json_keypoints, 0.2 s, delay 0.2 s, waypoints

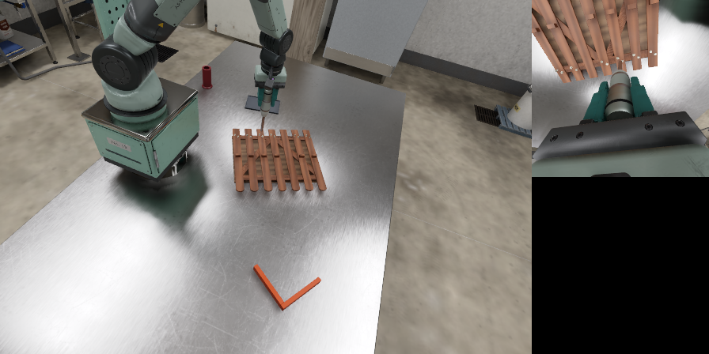R 282 256 188, -3 6 -100, -89 -46 0, 33. Camera 527 -560 773, -16 64 -75, 92 37 12
{"arm": {"points": [285.3, 248.8, 307.6, 305.3, 268.6, 187.9, 258.0, 243.9, 187.8]}}

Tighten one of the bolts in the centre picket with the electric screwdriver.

{"arm": {"points": [283.9, 265.0, 309.9, 303.5, 276.5, 190.1, 265.1, 256.4, 189.7]}}
